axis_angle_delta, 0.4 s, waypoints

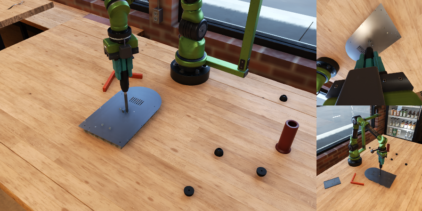R 376 -37 192, 0 0 -100, 89 -46 0, 28. Camera 968 527 720, -63 -45 -63, -58 81 0

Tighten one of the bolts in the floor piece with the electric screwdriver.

position: 0.0 0.0 -0.9; rotation: -0.31 -0.10 -0.95 0.7; gripper: 0.0
